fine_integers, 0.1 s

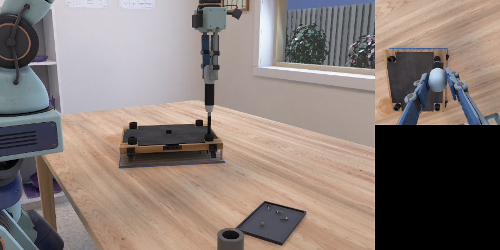R 565 51 270, 1 0 -100, -13 -99 0, 36. Base. Camera -43 -867 375, 48 84 -24, 87 -50 -1
56487,5110,27023,31349,-2027,114,3572,0,0,0

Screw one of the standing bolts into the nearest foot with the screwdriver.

56499,4986,27022,31349,-2027,114,2607,-5,25,0
